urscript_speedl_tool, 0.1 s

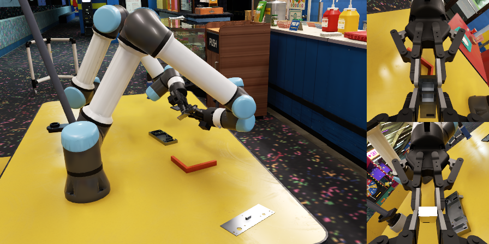R 19 460 1443, -69 10 72, 57 69 45, 21. L -11 456 1487, 20 42 -88, -58 -68 -45, 21. Camera 618, -1 32 95, 100 3 0

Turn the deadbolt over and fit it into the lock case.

speedl(in_tool([0.000, 0.000, 0.000, 0.00, 0.00, 0.00]), a=5) # right
rq_move(146) # right
speedl(in_tool([0.000, 0.000, 0.000, 0.00, 0.00, 0.00]), a=5) # left
rq_move(205) # left
